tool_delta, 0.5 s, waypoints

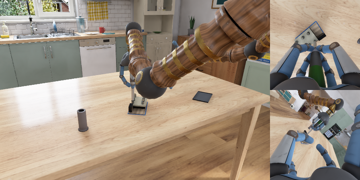R 228 331 1203, -71 0 -71, -71 0 71, 19, tips 0 -19 162, 146 0 157, 0 20 163, -146 0 158. L -10 377 1001, -1 100 -1, 0 -1 -100, 18, tips 0 20 176, 18 0 176, -1 -17 175, -19 1 176. Base. Camera 524, 0 38 93, 100 0 0

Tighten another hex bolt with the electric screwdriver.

R500500500500500500501t500500500i500500500m500500499r501500500 L501500509499500500485t500487492i478500486m501521486r522498486 B500500500
